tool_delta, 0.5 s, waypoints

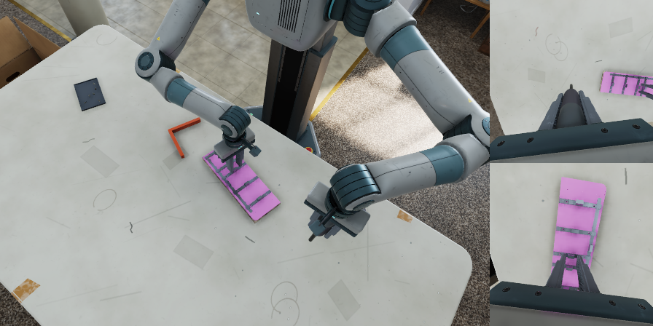R -7 999 523, 0 100 -1, -79 -1 -62, 27. L 217 796 241, 0 100 1, -80 0 60, 37. Base. Camera 1056, 3 88 47, 100 -3 0

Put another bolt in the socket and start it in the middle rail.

R500500522500500499500 L500500498500500500463 B500500500
